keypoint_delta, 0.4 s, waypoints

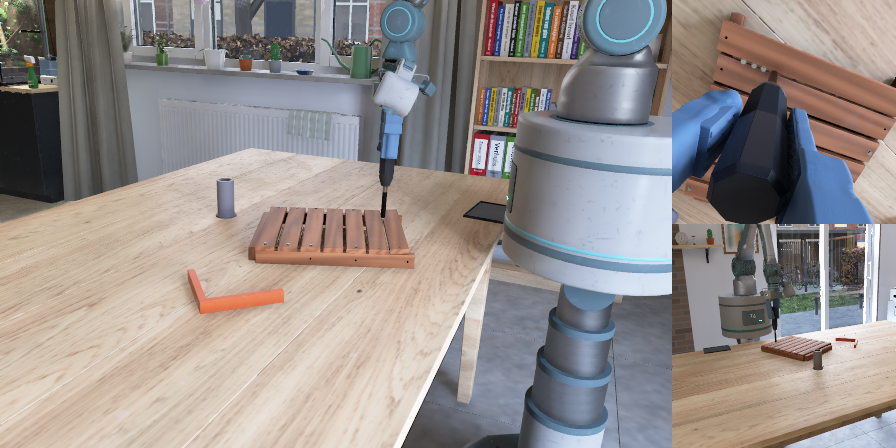R 114 219 1127, -5 100 0, 6 0 -100, 29. Base. Camera 405, 1 32 95, 100 -3 0

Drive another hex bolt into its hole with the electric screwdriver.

R499479506502500469498500527 B500500500
